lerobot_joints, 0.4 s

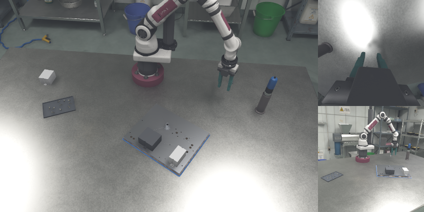R joints -74 35 108 -9 41 90, 108 385 71, 0 5 -100, -46 -89 -4, 36. Camera 1034 167 965, -65 -7 -76, -10 99 0
{"j1.pos": -73.7, "j2.pos": 34.9, "j3.pos": 107.9, "j4.pos": -9.0, "j5.pos": 40.6, "j6.pos": 89.6, "grip.pos": 44}

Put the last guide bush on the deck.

{"j1.pos": -86.4, "j2.pos": 40.8, "j3.pos": 98.5, "j4.pos": -11.5, "j5.pos": 46.6, "j6.pos": 81.4, "grip.pos": 44}
